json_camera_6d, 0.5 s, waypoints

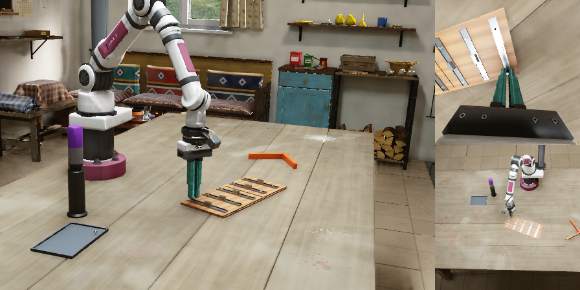R -61 124 1328, -3 97 24, -85 10 -51, 5. Camera 1242, 4 -97 -25
{"arm": {"position": [-0.061, 0.124, 1.328], "rotation": [0.521, 0.225, -0.823, -0.853, 0.098, -0.513], "gripper": 0.005}}

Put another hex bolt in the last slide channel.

{"arm": {"position": [-0.062, 0.129, 1.329], "rotation": [0.521, 0.225, -0.823, -0.853, 0.098, -0.513], "gripper": 0.000}}
